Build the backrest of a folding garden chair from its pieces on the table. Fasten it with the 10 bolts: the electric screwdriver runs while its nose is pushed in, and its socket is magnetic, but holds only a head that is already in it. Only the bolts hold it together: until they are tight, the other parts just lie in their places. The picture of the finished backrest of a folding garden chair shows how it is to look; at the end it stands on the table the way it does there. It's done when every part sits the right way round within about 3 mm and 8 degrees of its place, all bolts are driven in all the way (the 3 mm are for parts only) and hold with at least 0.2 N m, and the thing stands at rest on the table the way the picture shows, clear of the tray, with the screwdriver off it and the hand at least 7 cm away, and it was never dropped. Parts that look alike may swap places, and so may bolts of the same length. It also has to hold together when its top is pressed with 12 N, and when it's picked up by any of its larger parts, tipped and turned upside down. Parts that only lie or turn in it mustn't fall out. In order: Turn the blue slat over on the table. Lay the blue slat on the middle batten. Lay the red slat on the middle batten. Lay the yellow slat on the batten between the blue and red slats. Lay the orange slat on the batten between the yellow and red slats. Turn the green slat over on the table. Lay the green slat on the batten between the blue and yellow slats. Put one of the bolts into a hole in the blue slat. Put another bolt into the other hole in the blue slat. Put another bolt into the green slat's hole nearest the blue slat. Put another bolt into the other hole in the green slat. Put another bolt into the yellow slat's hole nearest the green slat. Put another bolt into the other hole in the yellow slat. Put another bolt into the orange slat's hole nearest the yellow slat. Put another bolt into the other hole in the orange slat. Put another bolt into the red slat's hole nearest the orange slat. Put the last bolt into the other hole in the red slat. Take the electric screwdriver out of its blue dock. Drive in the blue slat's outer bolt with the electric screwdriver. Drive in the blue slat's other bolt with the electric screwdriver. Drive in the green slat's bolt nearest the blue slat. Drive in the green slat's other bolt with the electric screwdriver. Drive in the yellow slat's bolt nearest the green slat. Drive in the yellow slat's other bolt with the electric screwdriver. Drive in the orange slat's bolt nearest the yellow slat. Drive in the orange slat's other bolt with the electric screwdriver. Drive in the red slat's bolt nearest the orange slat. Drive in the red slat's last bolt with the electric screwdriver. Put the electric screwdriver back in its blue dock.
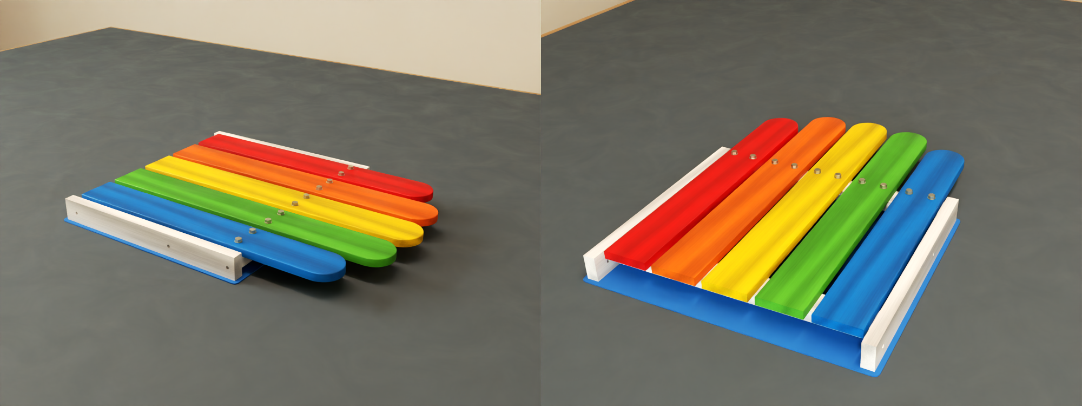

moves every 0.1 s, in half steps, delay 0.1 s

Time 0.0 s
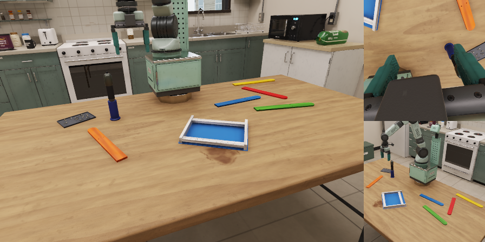C526 R450528455500600500406500467094e467424522

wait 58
R504502502
R519510514500492500500
R539520529502484500496
R558528539502478502500
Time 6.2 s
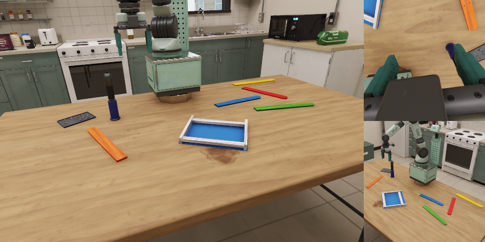C526 R455530458500600500408500462090e468424523

R570534546504472502497
R577538549504468502500
R581542549504468502497
R581542551502468502500
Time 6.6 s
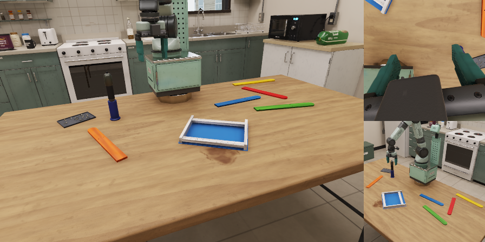C526 R471539469498600503419500442084e472423526

R577538553502468502500
R579536553504470502500
R583538553504470504496
R585538553502468504500
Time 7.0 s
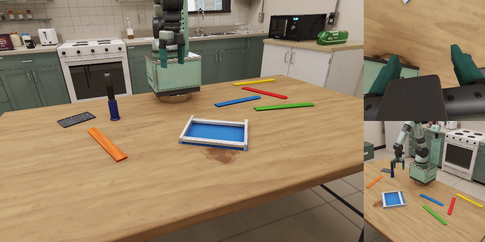C526 R491548482494600504437499422080e477423525

R583536553502468502500
R583538551504468502500
R584542547502468502500
R582540545502470502500
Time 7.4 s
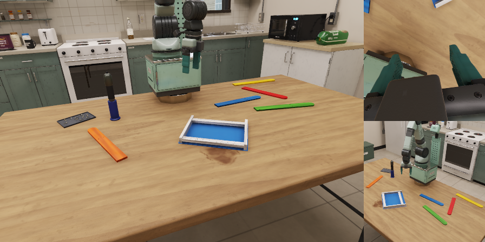C526 R508556492491600504456499410080e487426519

R582538545502470504500
R580536545502468504500
R581534551502468502500
R579536553500470502500
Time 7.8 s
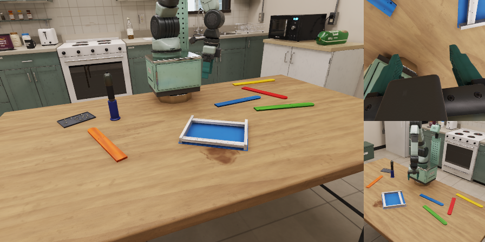C526 R526564503487599503479500402080e502432515

R577538551500470502500
R577538551500468504500
R579536549500468504500
R578534545500470502500
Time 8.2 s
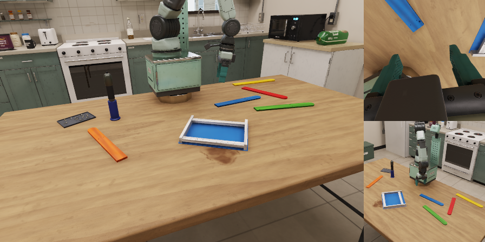C526 R543573514484599499503500400080e520440517

R580536547500470502500
R583536553500468504500
R583536555498468504500
R572532544498472502500
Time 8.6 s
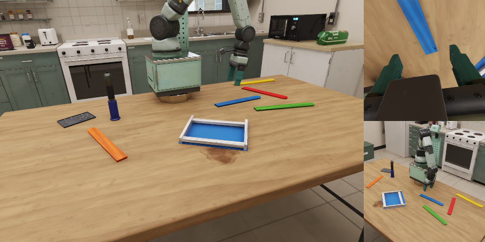C526 R561580525481598495526500404080e536450522

R559530535500476502500
R540524525500484500500
R523516514500490500500
R510508505
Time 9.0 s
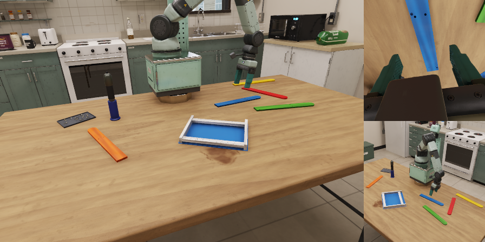C526 R571586531481598492539500408080e543457525

hold
hold
hold
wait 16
R496502498500500498488
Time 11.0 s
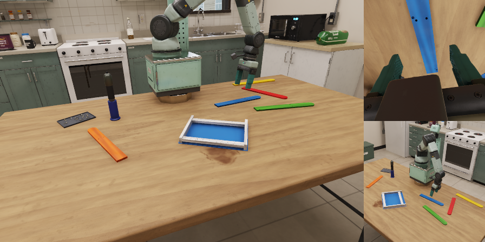C526 R571586531481598492540500408080e543458525

R479510490502500496500
R458520482503500494476
R439526471503500490500
R427530464505500488494
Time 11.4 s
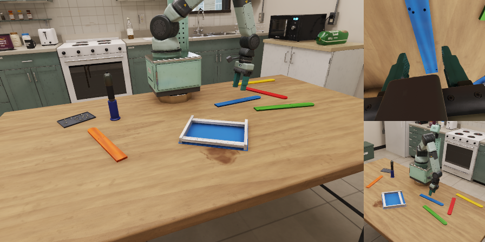C526 R563590527486599494540500408056e542456524

R420534461507500485500
R424534463507500485500
R431536470505500490500
R440538475503500492500
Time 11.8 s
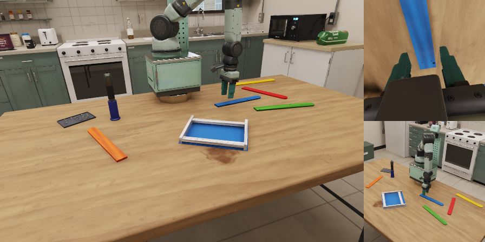C526 R546598519496600498540500408050e543458525

R456536482503500492500
R473532486501500494500
R488522495
R494514501
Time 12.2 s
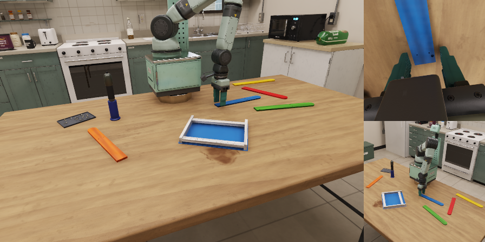C526 R539605516500600500539500408050e550466529

R498510500
R500508500
hold
hold
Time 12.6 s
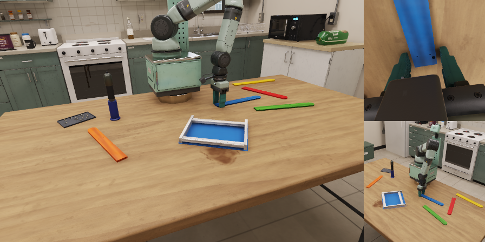C526 R539606517500600500539500408050e551468530

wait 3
R500500500500500500497
hold
hold
R500500500500500500497
hold
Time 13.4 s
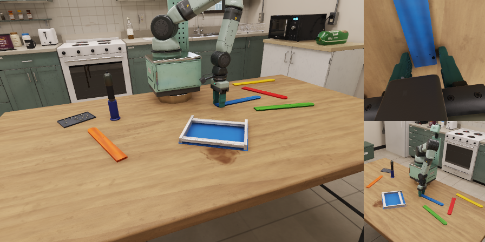C526 R539606517500600500539500408044e551468530

R500500500500500500497
hold
R500500500500500500497
hold
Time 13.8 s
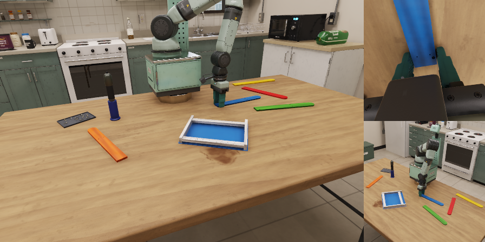C526 R539606517500600500539500408038e551468530

R500500500500500500497
hold
hold
R500496500
R500482500498500502500
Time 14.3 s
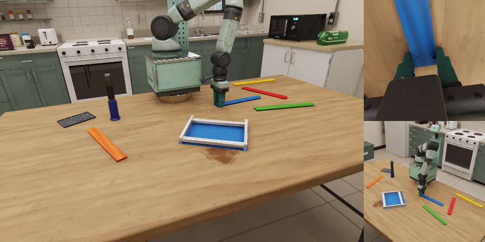C526 R539606517500600500539500408038e551467530

R500464498497498508500
R502444496495496514500
R501428492492494519500
R501410488486494525500
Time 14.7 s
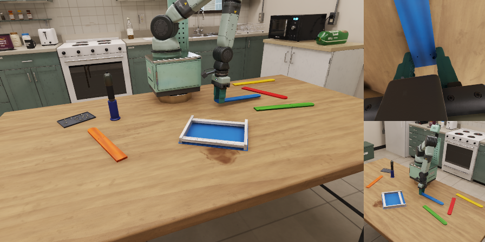C526 R539597516492600496541500409038e540454524

R501402488485492531500
R499404488485490531500
R497412488485490531500
R497414486485488531500
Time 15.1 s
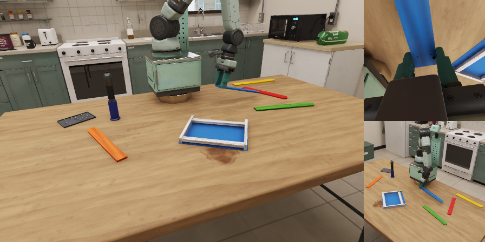C526 R539575513471594483548499412038e527443522

R499418484485486529500
R501424484483486530500
R500430482480486528500
R500432480480484528500
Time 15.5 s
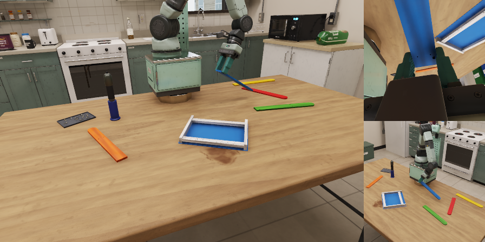C526 R539558509454582467557499418038e524438528

R498440478480484528500
R496446478478484528500
R498450478478484526500
R498458478478486524500
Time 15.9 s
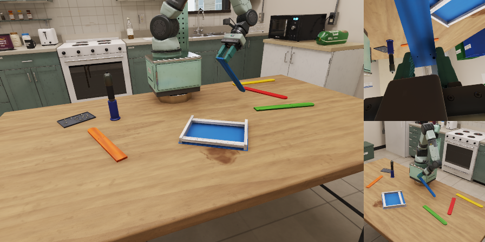C526 R538544504443565449566500425038e526438533

R498462478476486524500
R500466478474484524500
R502472478474484522500
R500480478476486522500
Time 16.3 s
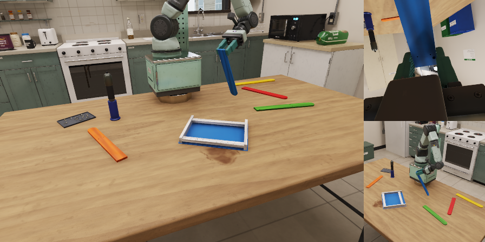C526 R538536500440543433575499433038e531441536

R498486478474486522500
R498492480474484520500
R498498480474484518500
R498506478472484519500
